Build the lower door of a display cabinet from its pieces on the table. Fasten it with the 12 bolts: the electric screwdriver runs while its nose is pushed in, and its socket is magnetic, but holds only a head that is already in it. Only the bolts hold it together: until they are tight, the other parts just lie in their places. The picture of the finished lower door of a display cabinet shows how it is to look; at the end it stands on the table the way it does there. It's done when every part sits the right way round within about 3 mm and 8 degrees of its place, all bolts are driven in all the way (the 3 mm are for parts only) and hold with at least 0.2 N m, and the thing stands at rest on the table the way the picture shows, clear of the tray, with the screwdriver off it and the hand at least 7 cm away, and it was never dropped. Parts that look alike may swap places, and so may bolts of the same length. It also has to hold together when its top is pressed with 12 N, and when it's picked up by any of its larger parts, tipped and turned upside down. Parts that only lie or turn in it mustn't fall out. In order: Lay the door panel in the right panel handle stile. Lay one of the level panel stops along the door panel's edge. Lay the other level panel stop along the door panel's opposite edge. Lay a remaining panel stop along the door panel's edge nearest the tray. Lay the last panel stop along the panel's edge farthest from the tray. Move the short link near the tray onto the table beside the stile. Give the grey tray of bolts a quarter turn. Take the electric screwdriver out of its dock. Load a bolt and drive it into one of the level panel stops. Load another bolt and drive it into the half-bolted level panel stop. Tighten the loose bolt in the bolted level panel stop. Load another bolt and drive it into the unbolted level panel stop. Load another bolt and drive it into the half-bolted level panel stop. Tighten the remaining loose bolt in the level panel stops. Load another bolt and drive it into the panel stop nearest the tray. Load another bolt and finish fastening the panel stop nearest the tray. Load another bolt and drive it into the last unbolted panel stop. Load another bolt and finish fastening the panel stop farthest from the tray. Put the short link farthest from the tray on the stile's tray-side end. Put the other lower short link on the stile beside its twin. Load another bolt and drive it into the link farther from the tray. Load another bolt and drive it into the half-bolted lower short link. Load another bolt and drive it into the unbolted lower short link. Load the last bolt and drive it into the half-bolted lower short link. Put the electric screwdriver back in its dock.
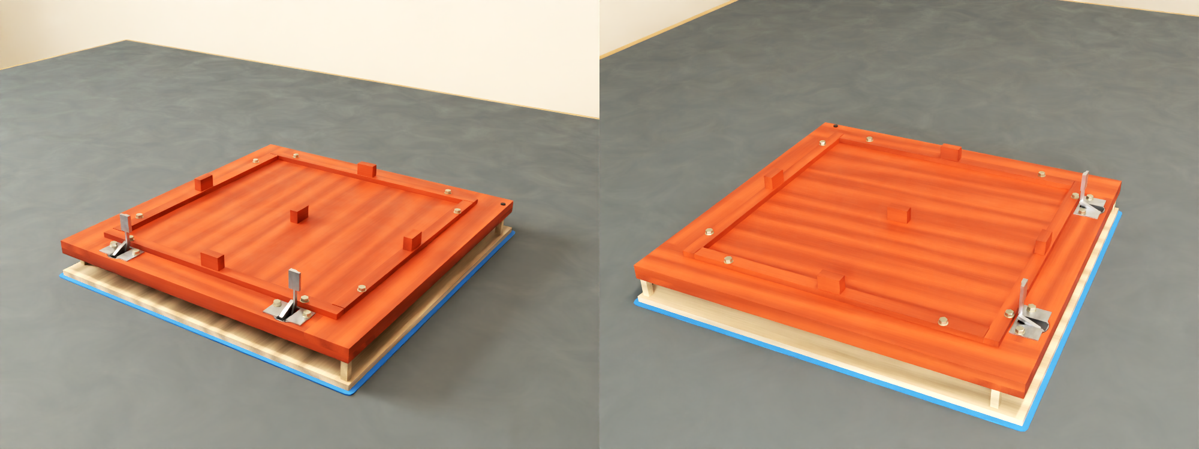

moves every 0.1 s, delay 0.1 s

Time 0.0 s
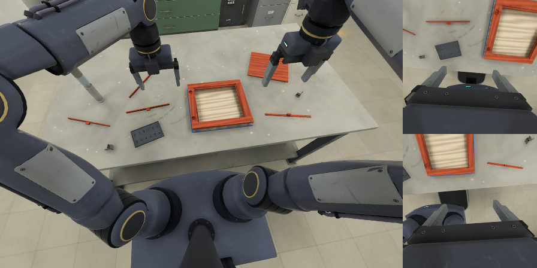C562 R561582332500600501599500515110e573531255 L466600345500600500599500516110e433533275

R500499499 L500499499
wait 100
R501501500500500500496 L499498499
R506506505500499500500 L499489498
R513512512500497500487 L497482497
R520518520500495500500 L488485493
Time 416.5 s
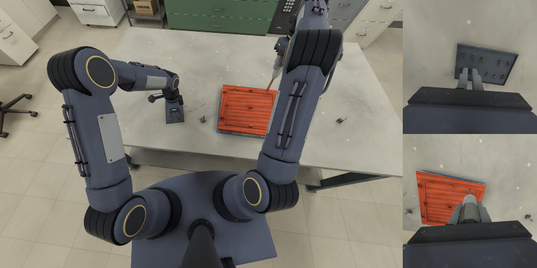C563 R591622395501600501599499514034e559555323 L468668362499600500478500598009e441556310

hold
hold
hold
hold
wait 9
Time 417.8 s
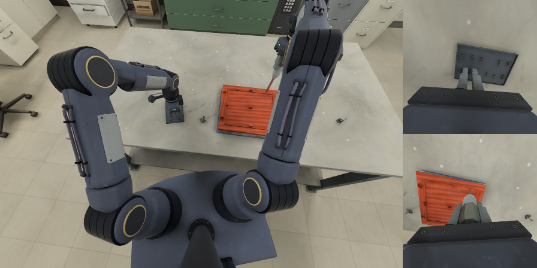C563 R591622395501600501599499514034e559555323 L468668362499600500478500598009e441556310

hold
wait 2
R499498499 L499503499
R499496499 L499508499500501500500
R501496498 L499510499e497508507
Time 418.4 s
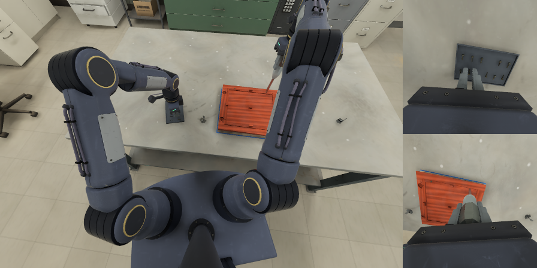C563 R590622395501600500599499514034e559555323 L468670362499600500479500598009e441557310

R503496498 L499509499500501500490
R503497498 L499506499
R501499498
R499499500
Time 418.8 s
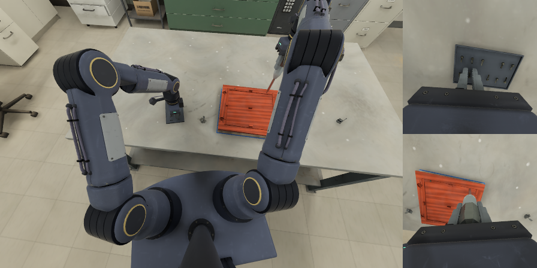C563 R592622395501600501599499514034e560555323 L468672362499600500480500598008e441559312

R499498501
R498498500
R497498498
R497498497
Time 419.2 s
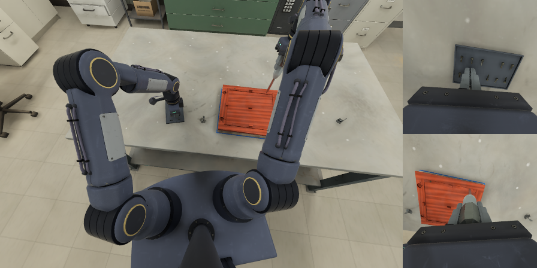C563 R591622395501600501599499514034e559555323 L468672362499600500480500598001e441559312

R500498496
hold
R502498499
R502498500
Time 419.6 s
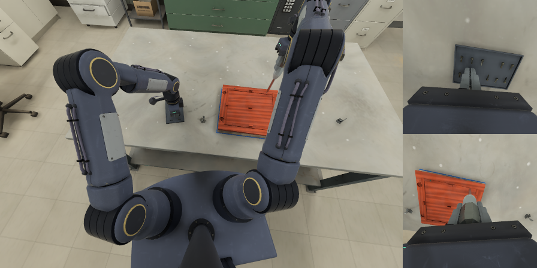C563 R592622395501600501599499514034e560554323 L468672362499600500480500598001e441559312

R500498501
R498498501
R497498500
R497498499
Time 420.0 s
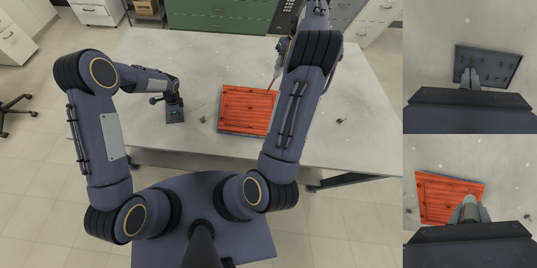C563 R592622395501600500599499514034e560555323 L468672362499600500480500598001e441559312

R498498497
R499499497
R500500498
hold
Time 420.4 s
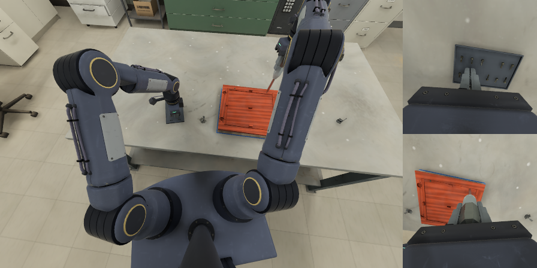C563 R591623395501600501599499514034e560555323 L468672362499600500480500598001e441559312

hold
hold
hold
hold
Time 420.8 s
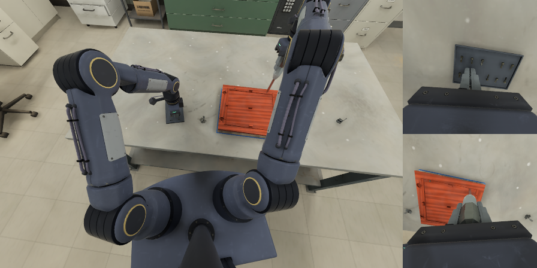C563 R592623395501600501599499514034e560555323 L468672362499600500480500598001e441559312

hold
R500498499
R500499499
R499500500
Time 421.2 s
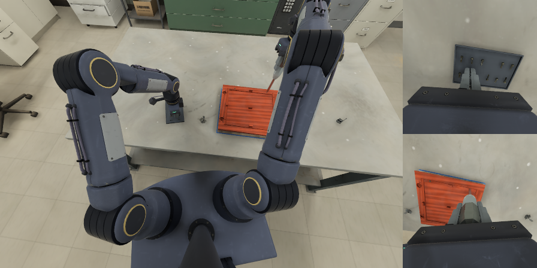C563 R592623395500600501599500514034e560555323 L468672362499600500480500598001e441559312

R498500501
R499500500
R501499499
R501498498
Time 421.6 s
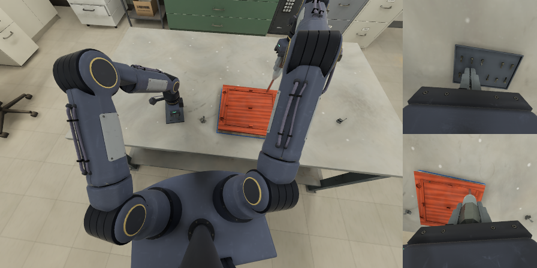C563 R592624396500600501599499514034e560555324 L468672362499600500480500598001e441559312

R500498497
hold
R499498497
R498498498
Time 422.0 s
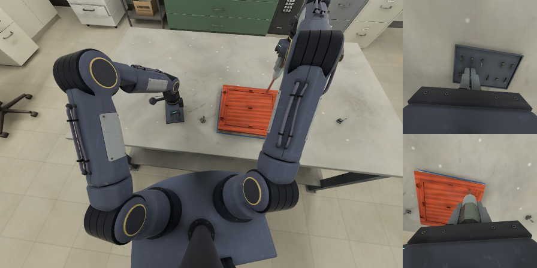C563 R592624395500600501599500514034e560555323 L468672362499600500480500598001e441559312

R498498500
hold
R500498500
hold
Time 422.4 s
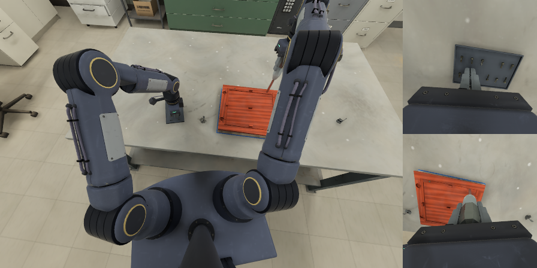C563 R592624395500600500599499514034e560555324 L468672362499600500480500598001e441559312

hold
R499498498
hold
hold
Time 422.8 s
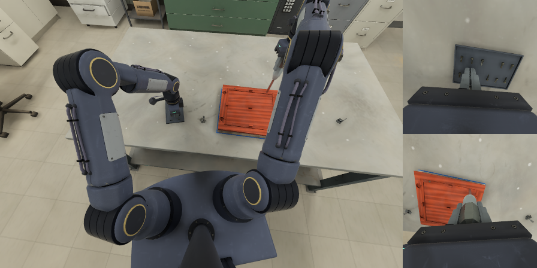C563 R592624395500600501599500514034e560555323 L468672362499600500480500598001e441559312

hold
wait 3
L499498499
R499499499 L499489498
R499500499 L501478499500500499500
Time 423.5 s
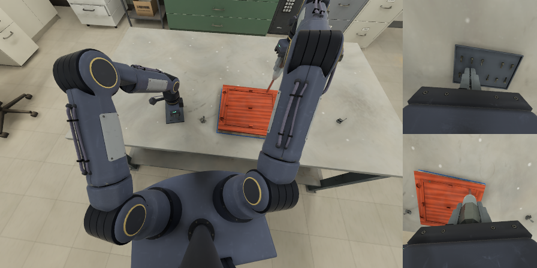C563 R592624395500600501599500514034e560555323 L468672362499600500479500598001e440558311

R499502498 L507472502501500494500
R500503499 L514474506502501487500
R500503500 L523483510503501478500
R500504500 L531490515504501470500
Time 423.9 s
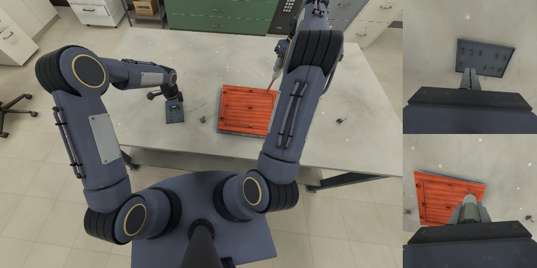C563 R592625395500600501599500514034e560556324 L473661364513599502480501598001e432556308

R500503499 L534493516505502467500
R500503498 L534492516506502467500
L533490515506501467500e454547510
R500503497 L533489515506501466500
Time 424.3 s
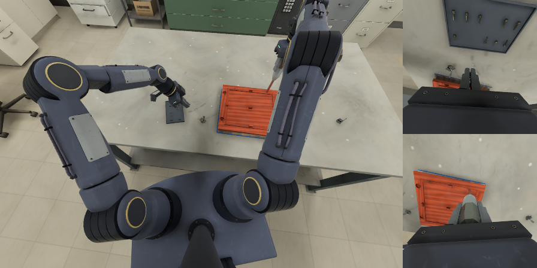C563 R592625395500600501599500514034e560555324 L488658371556582507484502599001e414571312

R499503498 L532489516506500467500
L531488515506500467500
R499503500 L528488514506500469500
R500503500 L524489513505500472500
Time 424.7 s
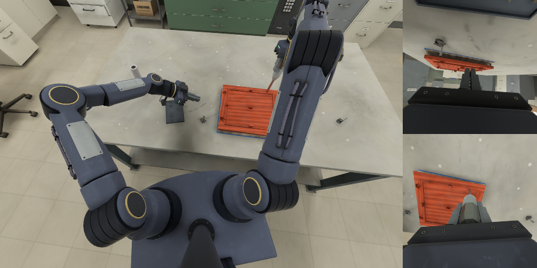C563 R592625395501600501599499514034e560555324 L501653378588546512486501599001e402598316

L518492510504500478500
R501503499500500500500 L511495506503500485500
R501503498 L506496502
hold
